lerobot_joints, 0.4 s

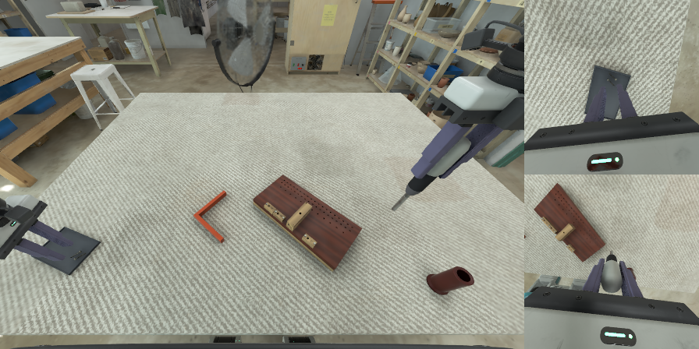R joints 125 66 -106 109 -72 100 43, 399 -331 288, 0 0 -100, 0 -100 0, 34. L joints 55 93 -76 99 -91 69 -79, 333 542 45, 0 -1 -100, -100 -10 0, 26. Torso joints 346. Base. Head 0 48. Camera 149 0 553, 67 0 -74, 0 -100 0
{"right_j1.pos": 124.8, "right_j2.pos": 66.0, "right_j3.pos": -106.3, "right_j4.pos": 109.2, "right_j5.pos": -71.6, "right_j6.pos": 100.4, "right_j7.pos": 43.0, "right_grip.pos": 27, "left_j1.pos": 54.6, "left_j2.pos": 93.5, "left_j3.pos": -76.1, "left_j4.pos": 98.7, "left_j5.pos": -90.9, "left_j6.pos": 68.6, "left_j7.pos": -79.0, "left_grip.pos": 21, "t1.pos": 345.6, "forward.pos": 0.0, "left.pos": 0.0, "turn_left.pos": 0.0, "pan.pos": 0.0, "tilt.pos": 48.0}

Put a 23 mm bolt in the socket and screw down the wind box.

{"right_j1.pos": 124.9, "right_j2.pos": 65.9, "right_j3.pos": -106.3, "right_j4.pos": 109.2, "right_j5.pos": -71.5, "right_j6.pos": 100.5, "right_j7.pos": 43.0, "right_grip.pos": 0, "left_j1.pos": 54.2, "left_j2.pos": 93.2, "left_j3.pos": -76.4, "left_j4.pos": 98.7, "left_j5.pos": -91.4, "left_j6.pos": 67.9, "left_j7.pos": -78.7, "left_grip.pos": 21, "t1.pos": 345.7, "forward.pos": 0.0, "left.pos": 0.0, "turn_left.pos": 0.0, "pan.pos": 0.0, "tilt.pos": 48.0}
